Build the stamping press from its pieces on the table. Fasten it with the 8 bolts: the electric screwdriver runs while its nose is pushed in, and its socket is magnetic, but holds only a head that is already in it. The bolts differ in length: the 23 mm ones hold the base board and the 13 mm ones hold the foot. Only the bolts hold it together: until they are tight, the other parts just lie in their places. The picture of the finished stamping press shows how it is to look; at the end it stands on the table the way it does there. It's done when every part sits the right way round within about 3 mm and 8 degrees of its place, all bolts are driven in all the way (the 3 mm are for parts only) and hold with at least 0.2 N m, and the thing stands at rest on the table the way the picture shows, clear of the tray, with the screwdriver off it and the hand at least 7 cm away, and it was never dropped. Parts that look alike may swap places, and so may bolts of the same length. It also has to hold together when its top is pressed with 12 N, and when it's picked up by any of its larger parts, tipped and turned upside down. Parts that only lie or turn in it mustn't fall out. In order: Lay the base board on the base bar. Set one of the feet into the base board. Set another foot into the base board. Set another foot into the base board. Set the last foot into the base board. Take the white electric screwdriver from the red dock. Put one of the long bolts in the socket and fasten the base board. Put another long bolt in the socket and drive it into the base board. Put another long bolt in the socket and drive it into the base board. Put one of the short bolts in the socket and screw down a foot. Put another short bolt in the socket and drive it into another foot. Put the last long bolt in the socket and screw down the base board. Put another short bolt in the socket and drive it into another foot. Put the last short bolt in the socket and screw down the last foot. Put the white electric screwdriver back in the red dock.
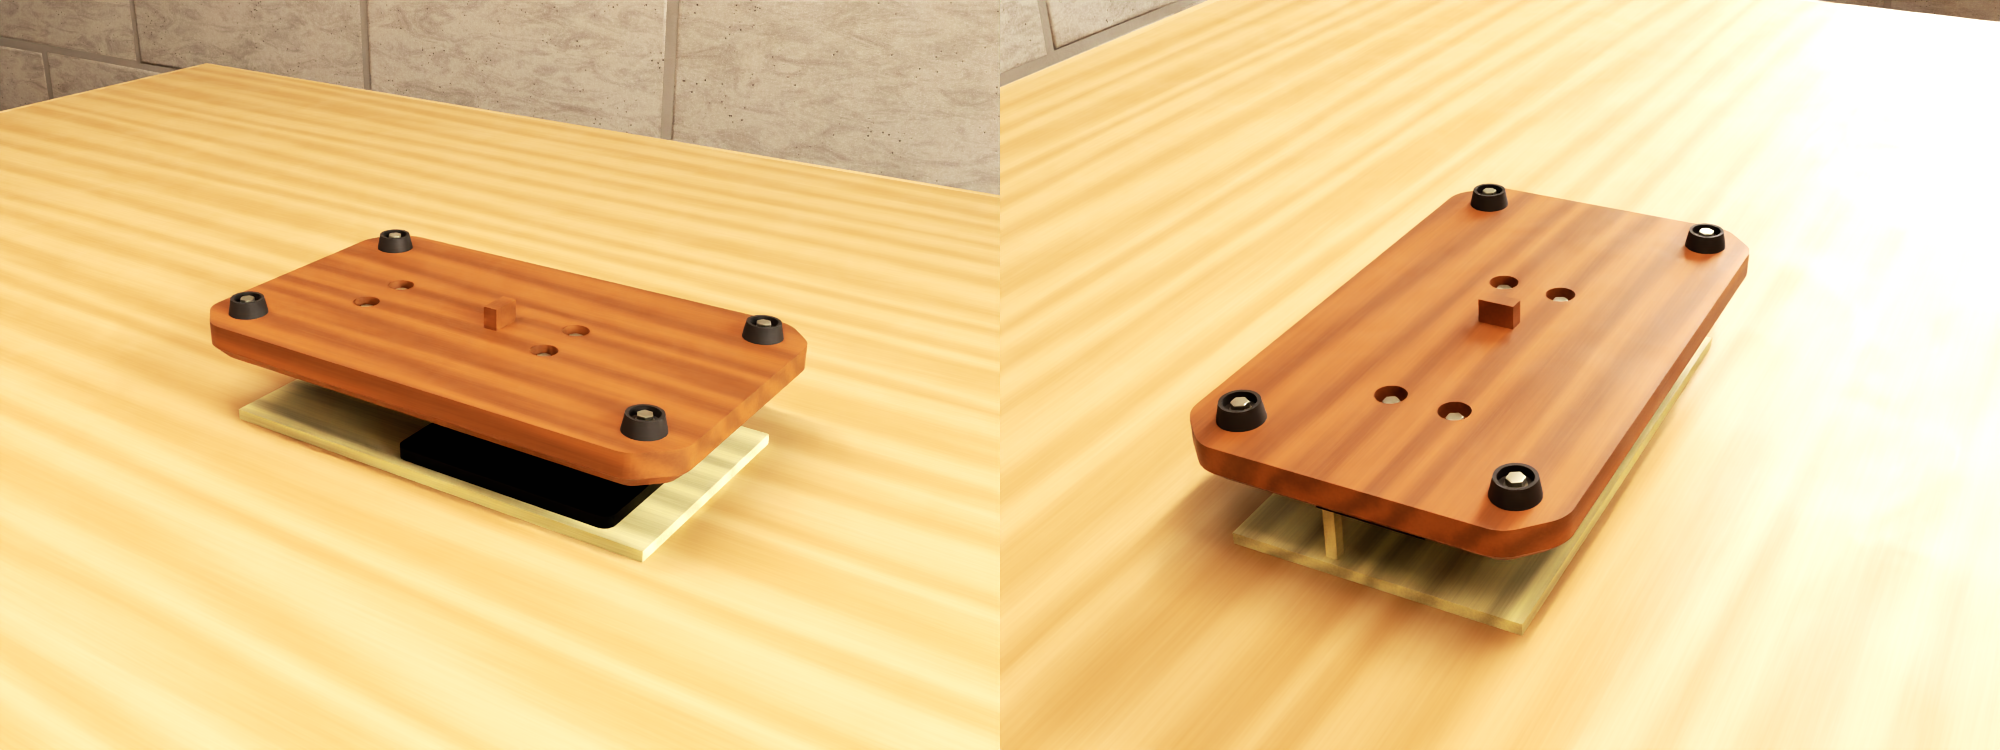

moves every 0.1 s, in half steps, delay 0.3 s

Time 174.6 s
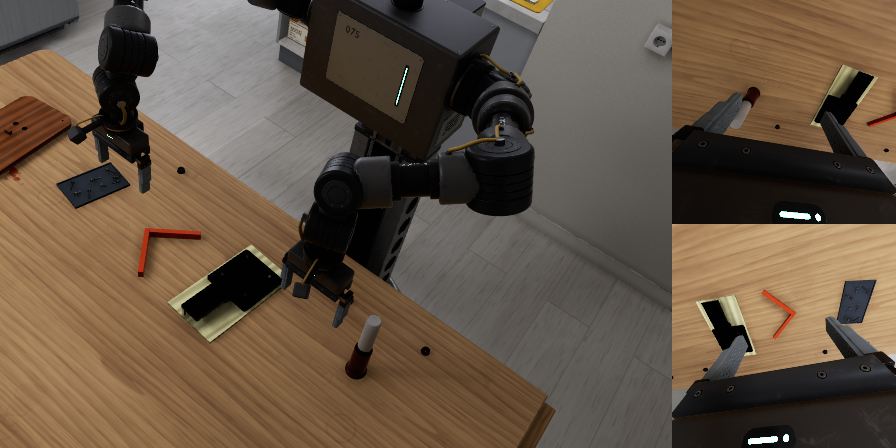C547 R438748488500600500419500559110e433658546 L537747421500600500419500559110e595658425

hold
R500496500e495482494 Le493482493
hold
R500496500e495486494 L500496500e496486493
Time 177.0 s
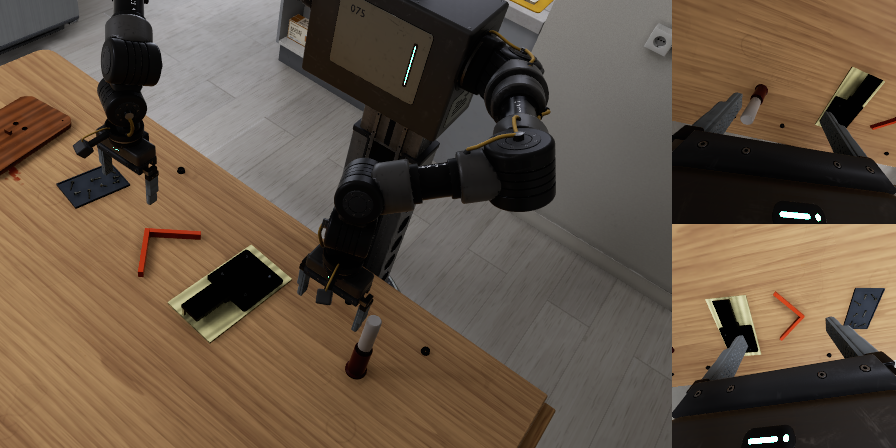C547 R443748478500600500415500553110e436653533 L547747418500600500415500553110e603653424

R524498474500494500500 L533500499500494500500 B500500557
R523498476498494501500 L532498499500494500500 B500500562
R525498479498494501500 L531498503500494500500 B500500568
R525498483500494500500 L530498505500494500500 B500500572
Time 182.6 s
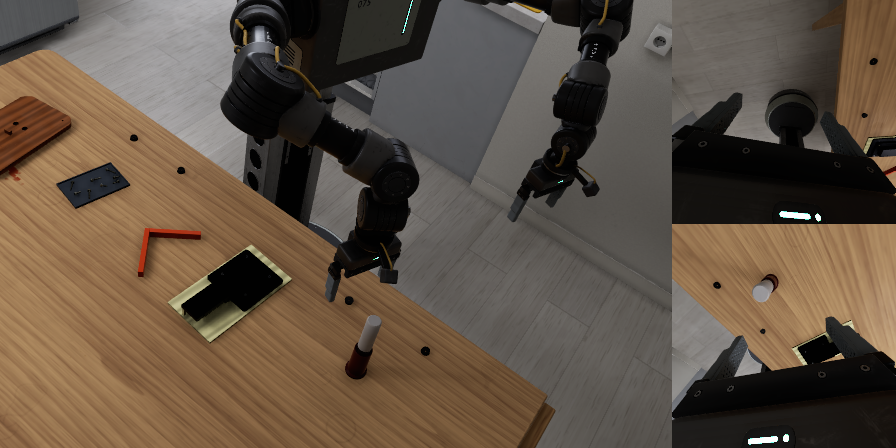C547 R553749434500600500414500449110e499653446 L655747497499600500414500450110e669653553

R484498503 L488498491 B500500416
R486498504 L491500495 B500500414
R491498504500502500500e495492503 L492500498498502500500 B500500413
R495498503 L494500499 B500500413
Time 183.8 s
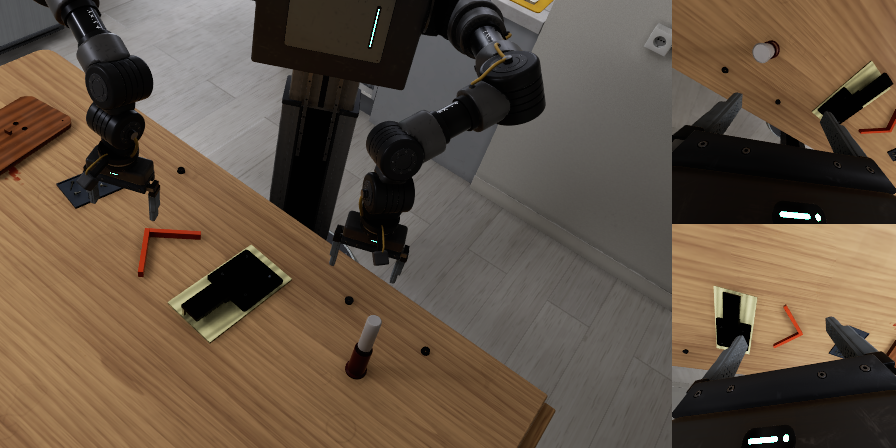C547 R440748468500600500403500524110e409652513 L557747443500600500403500524110e605654475

R526498478501494502500 L532500499500494500500 B500500450
R526498474499494503500 L536500498501492502500 B500500456
R525500473500494500500 L535500500501494502500 B500500463
R524500473500494500500 L535500499500494500500 B500500471
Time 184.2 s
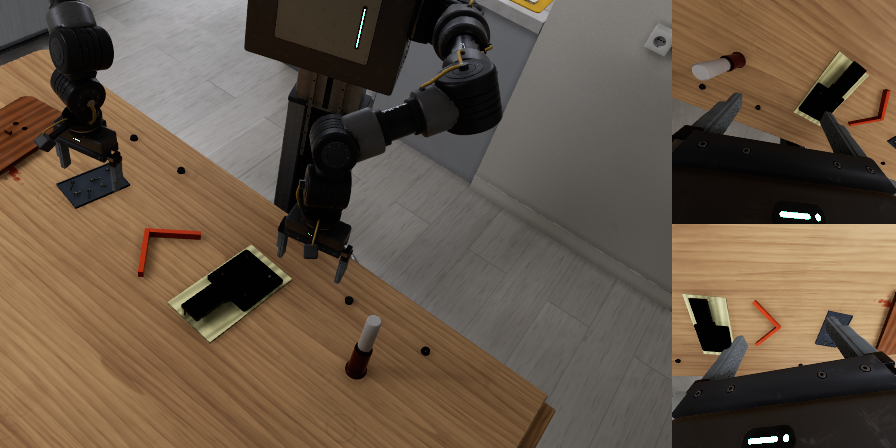C547 R421749486500600500408500539110e399653536 L533747442501600500408500539110e585654464

R525498469500492500500 L537500497500494500500e530492498 B500500478
R526500468500492500500 L540500494500492500500 B500500485
R527498466500492500500 L541500495500492500500
R529498467500492500500 L542500497500492500500
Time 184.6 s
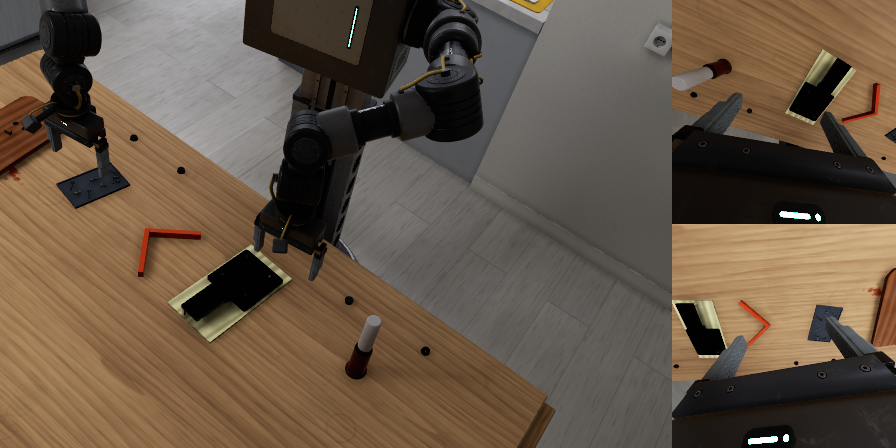C547 R414748494500600500411500545110e397653546 L523747443500600500411500545110e577654459

R525498472 L536500498500494500500
R518500483500496500500 L524500498500496500500
L509498499
R500500500 L501498502
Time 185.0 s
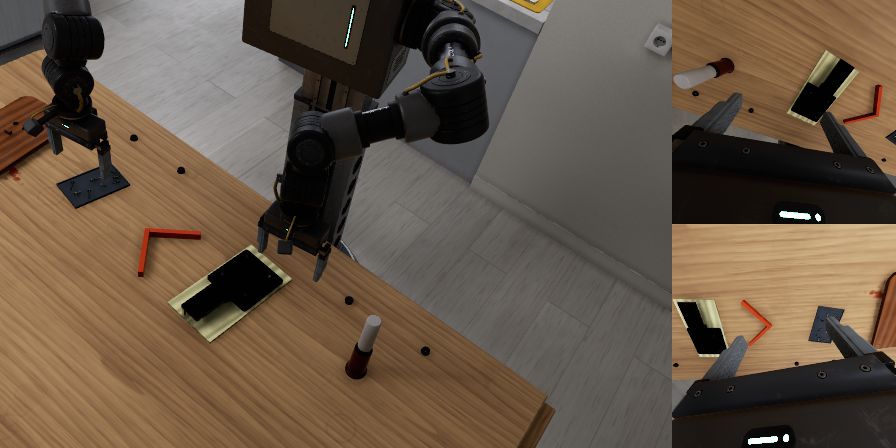C547 R416748491500600500410500543110e400653544 L526747443500600500410500543110e581653457

hold
R500500500
hold
hold
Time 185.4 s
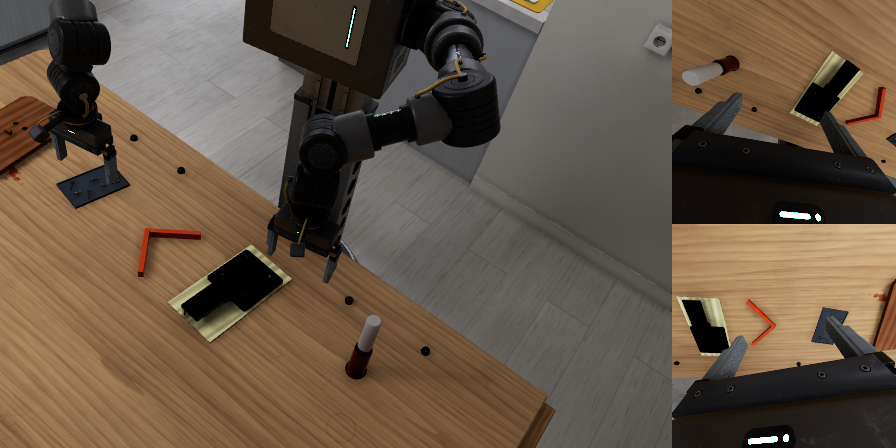C547 R419748488500600501409500541110e402653541 L530747442500600500409500541110e584653457

hold
hold
hold
hold
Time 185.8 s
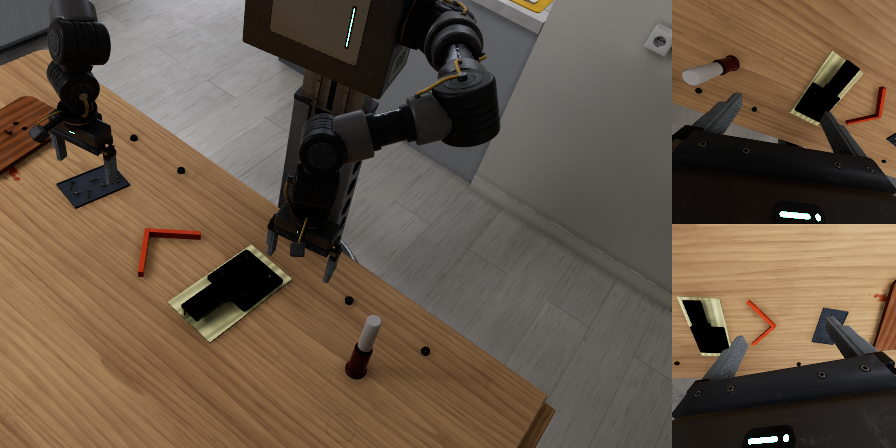C547 R419748488500600500409500541110e402653541 L530747442500600500409500541110e584653457

hold
hold
hold
hold
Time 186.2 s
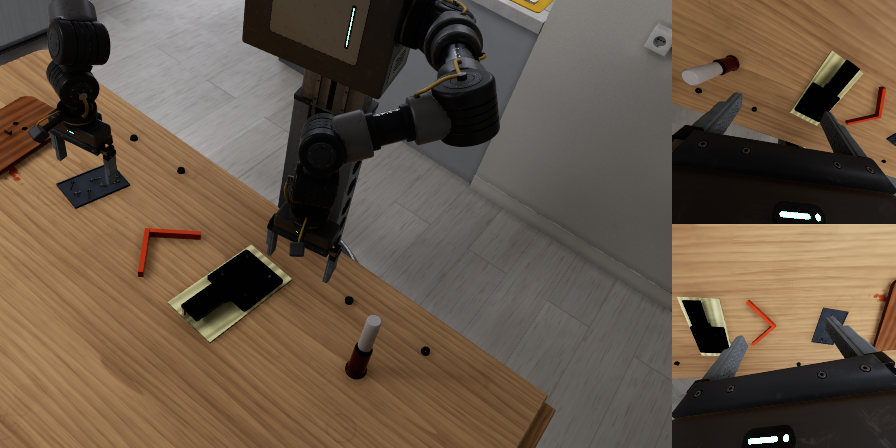C547 R419748488500600500409500541110e402653541 L530747442500600500409500541110e584653457

hold
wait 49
R499500505492498498500 L505504501499500503500
R494498513478496494500 L513510502499502505500
R487496529462492490500 L526524506494506510497
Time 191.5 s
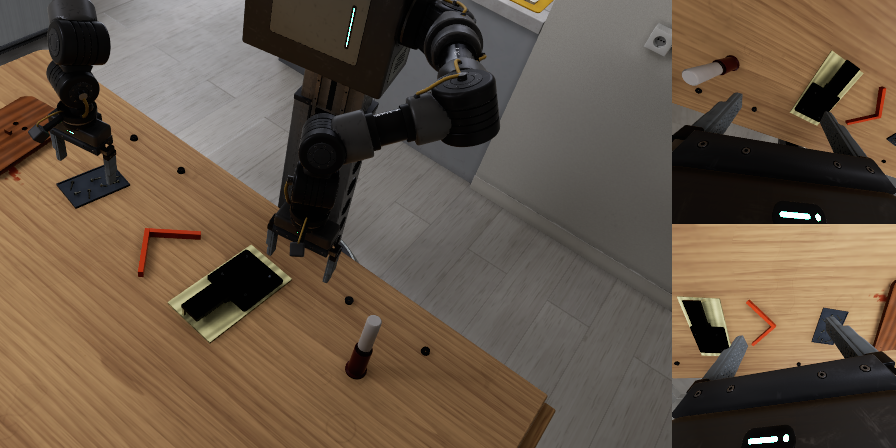C547 R419748488500600500409500541110e402653541 L530747442500600500409500541110e584653457

R479494544447486489500 L537536508491508517500
R477494560438480489492 L554550513488510523483
R476494567435478491500 L564556511487510526500
R470498573438476497481 L575562510486508527485
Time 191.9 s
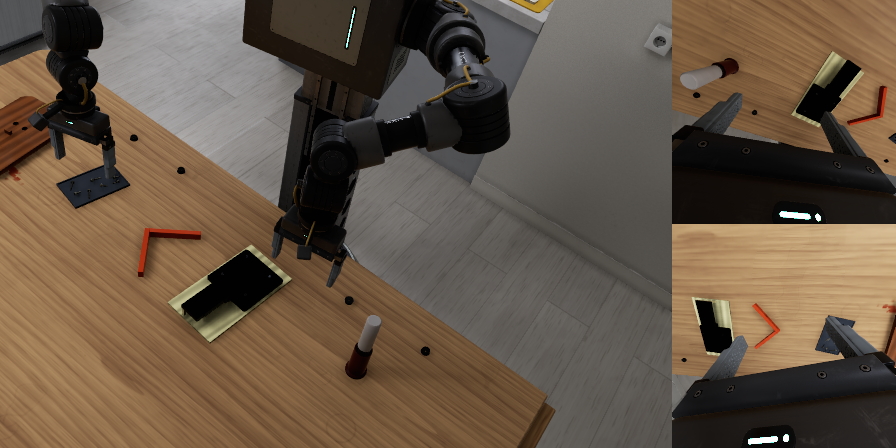C547 R417748491505598483407511536110e394655551 L533751443495600498410497544110e589654456

R462502578441472502500 L581564508485506525500e634558528
R451506584448470509490e498562700 L585564506485504522486
R444512590455470514500 L583564503484502521500
R440514592464468518489 L583560500485500518485
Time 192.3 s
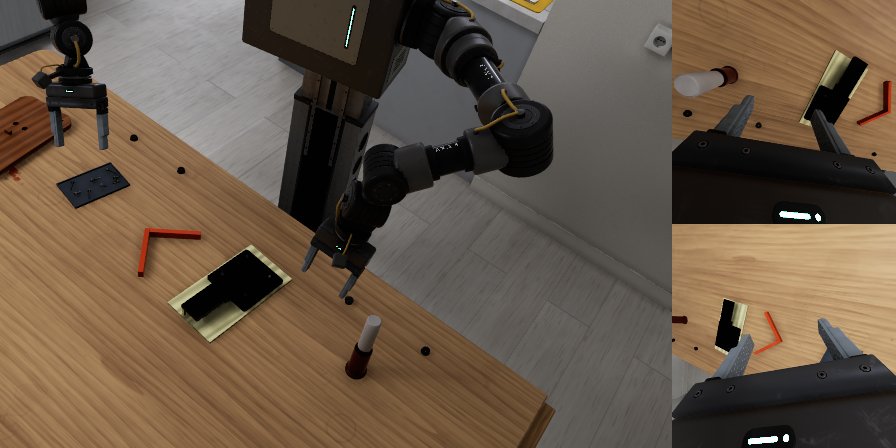C547 R412747505514583446404525513090e378666590 L546762445478597490415486550080e612664457

R441524594474468522500 L588562500483496514500
R441524590483468526489 L588558500484494512485e600556569
R438530589491466528500 L588558500483492510500
R433536587499466526489 L589556497481492507497
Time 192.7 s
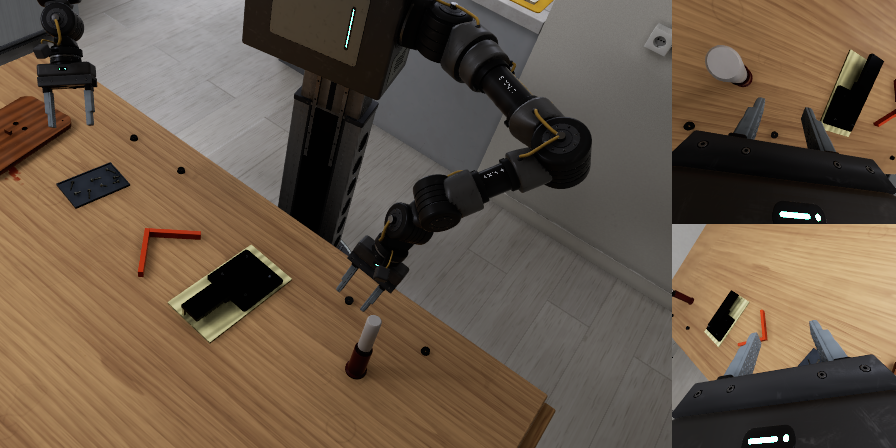C547 R401750522520566428402515486069e380677626 L562774445465592480417480553051e636676465

R431544584506466527500 L589558497480490502500
R428546579511466526489 L590558496481488499500
R426548573515466526500 L592558495480486498500
R424554569520464523500 L594560494478484494500
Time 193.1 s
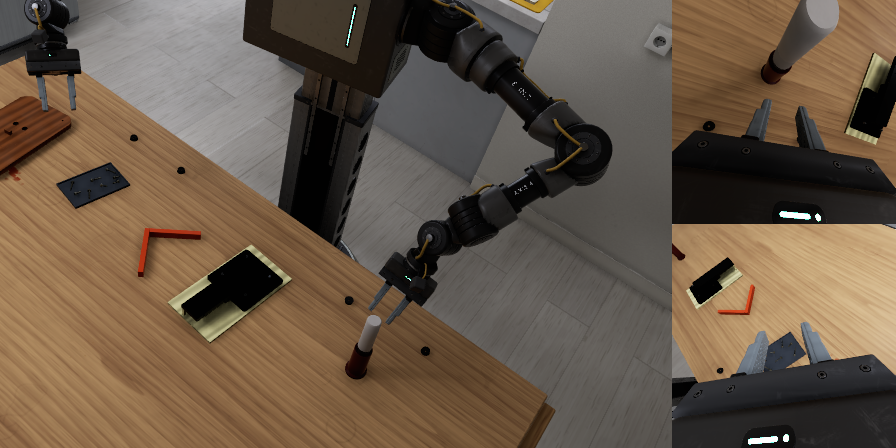C547 R388756540525567430407497464047e386678641 L580786445462586467416482551035e653685478

R423558563524464521500 L590558492480484493500
R422564557525466520500 L577554493483486491500
R422570552525468520500 L559546494486488492500
R425574546526468517500 L538536494490492494500e498532508
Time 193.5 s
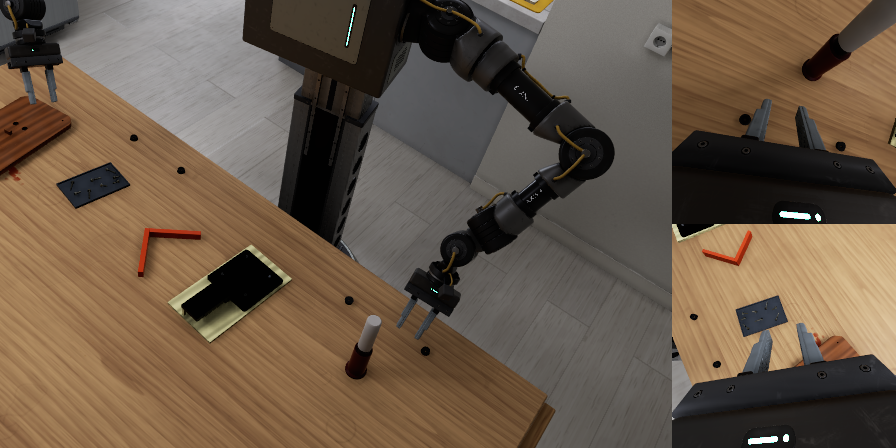C547 R374766555528578444420487442036e386677641 L598797444468582452411491544035e661691487

R429578541527468514500 L524530498494494497500
R430580531528472512500 L512522500496498498500
R433582520525476511500
R443580510519480510500
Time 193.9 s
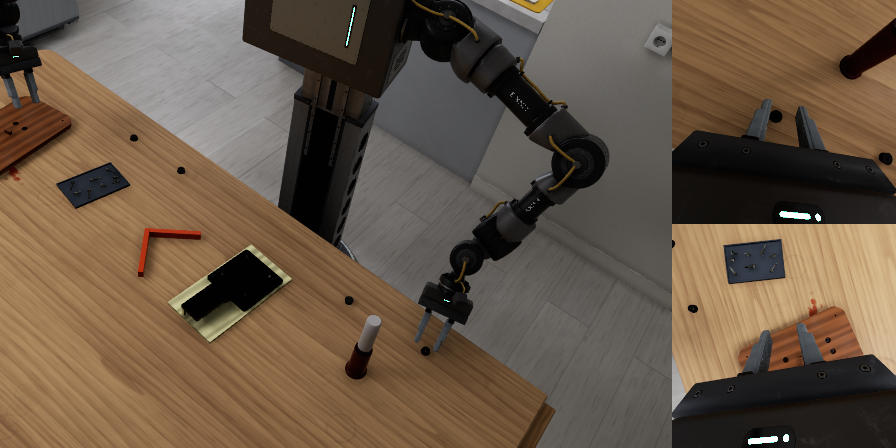C547 R359780566529589464437489423036e381679626 L609806443476579443408499538035e661697489

R454572504516484507500
R468560500510490506500
R483546498506496503500
R494530497
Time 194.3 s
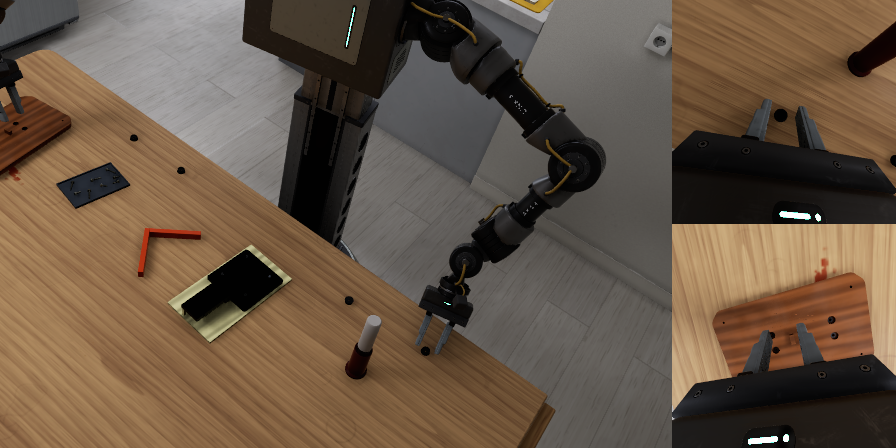C547 R346795570528594482450498413036e378688603 L610808443477578442407500537035e660699489

R498514497501500502500
hold
hold
hold
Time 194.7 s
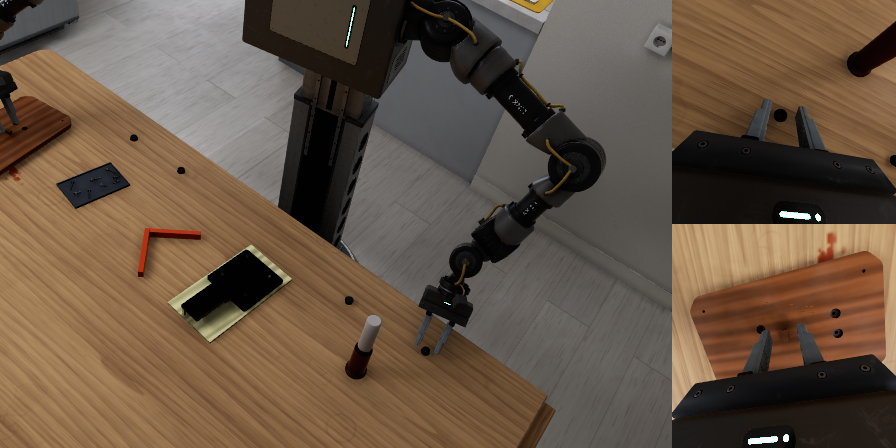C547 R343803570527595486453501412036e381699592 L610808443477578442407500537035e660699489

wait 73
R501502502
R499506503
R499512503
R501516502
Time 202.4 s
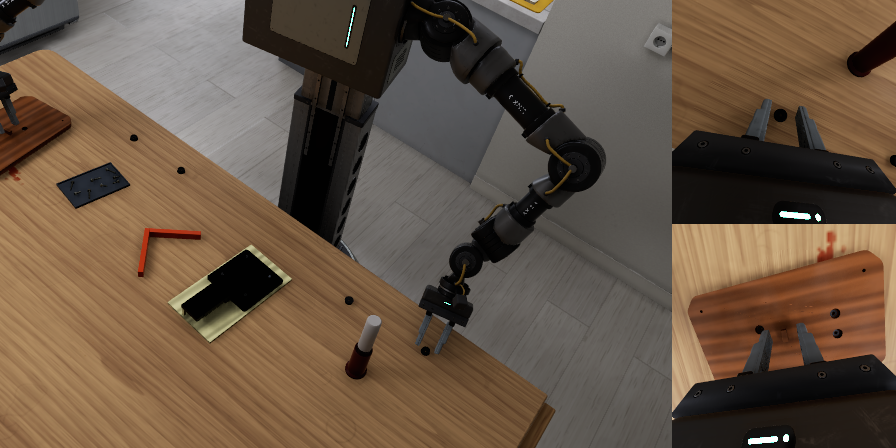C547 R343803570527595486453500412036e381699591 L610808443477578442407500537035e660699489

R501520502
R499516503
R498512501
hold
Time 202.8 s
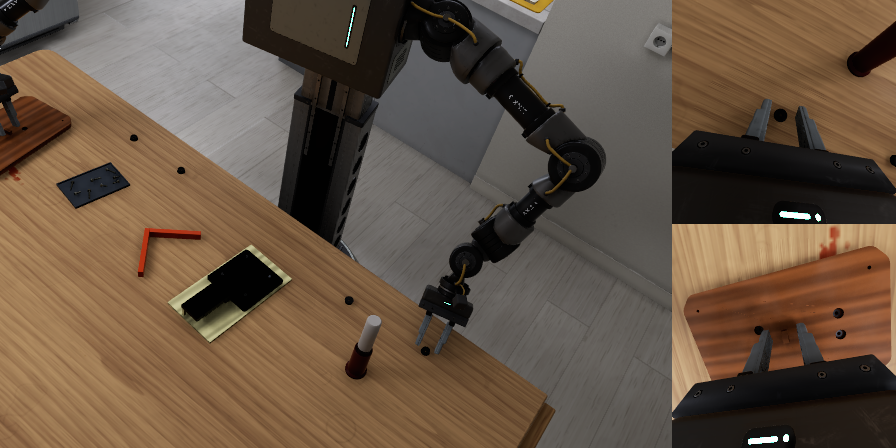C547 R343806570527595486453500412036e382702591 L610808443477578442407500538035e660699489

hold
hold
R501500502500500500464
hold
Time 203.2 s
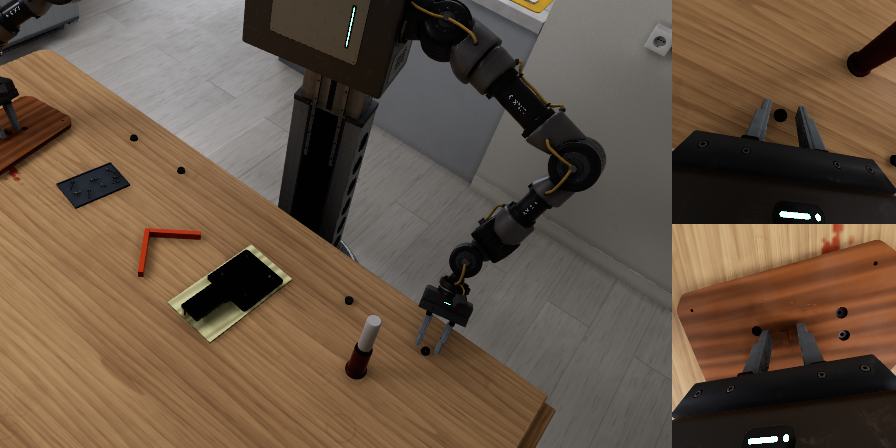C547 R343808570527595486453500412036e383705590 L610808443477578442407500537035e660699489

hold
hold
hold
hold
R500496500
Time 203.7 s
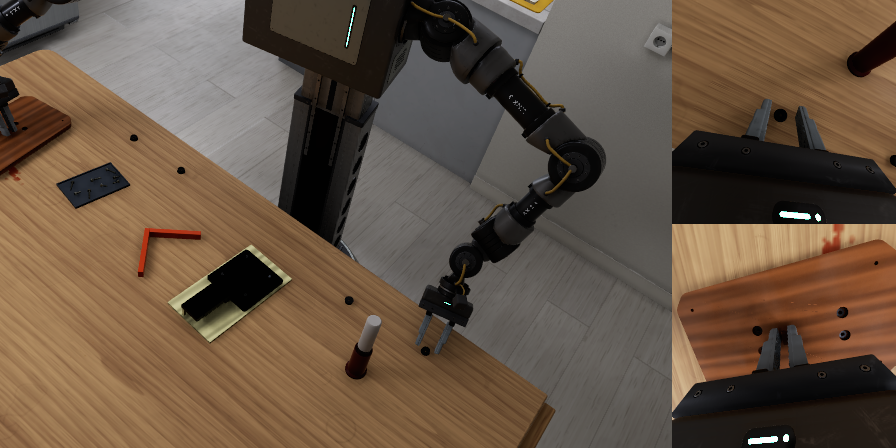C547 R343808570527595486453500412008e383705590 L610808443477578442407500537035e660699489

R500486500
R504472495
R513454486
R529444470
R549448449
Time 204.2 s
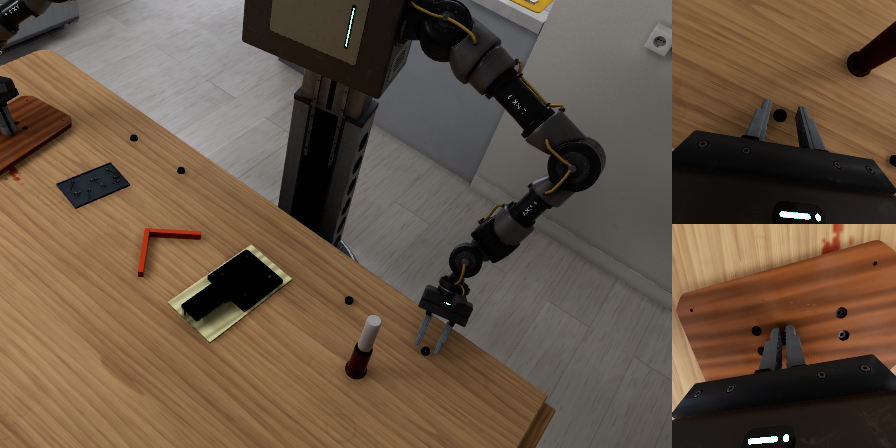C547 R343807570527595486453501412008e383704590 L610808443477578442407500538035e660699489

R564462435
R574474427499502498500
R575482429
R576484431499502498500
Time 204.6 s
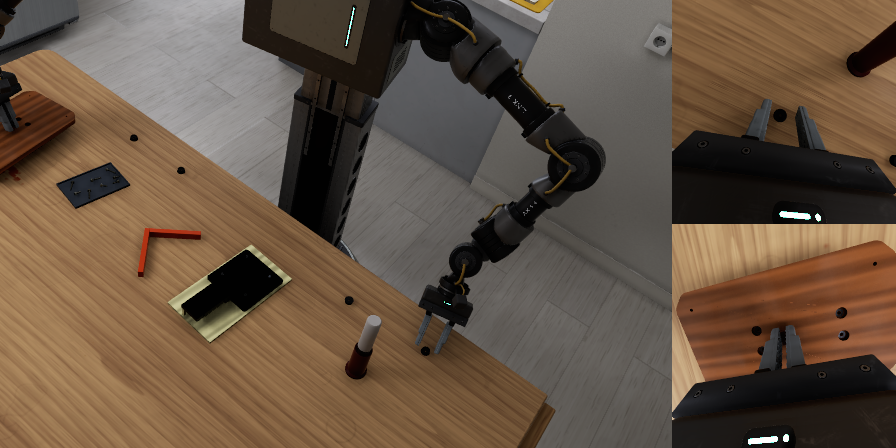C547 R349798563526596487453500412008e379692594 L610808443477578442407500538035e660699489

R577488433
R578490432499502498500
R581492432
R584492433500502500500
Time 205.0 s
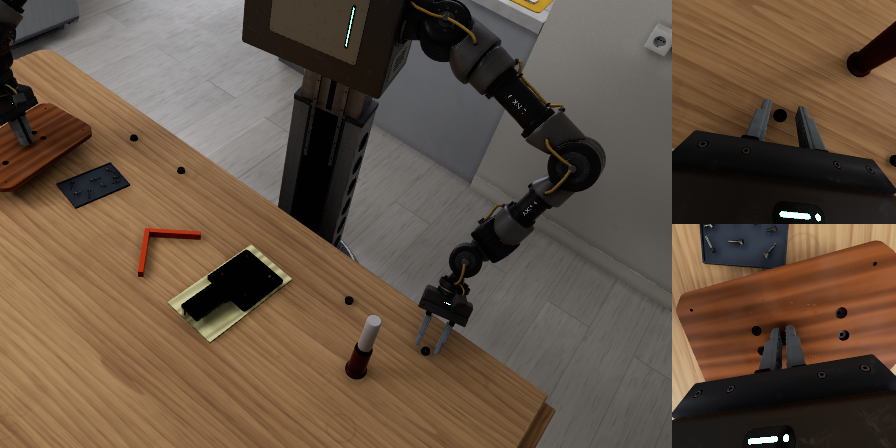C547 R364796549526596486452501412008e379688596 L610808443477578442407500537035e660699489

R583494436500502500500
R582494439499502498500
R581494440
R581494440499502498500
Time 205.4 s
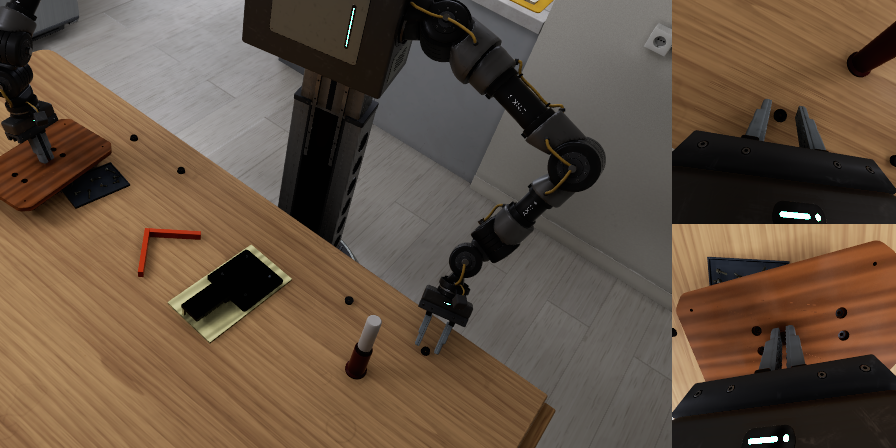C547 R380795536526596486450501413008e379688592 L610808443477578442407500537035e660699489

R582494439
R585492439499502498500e512508449
R588492440497502499500
R589492442498504501500
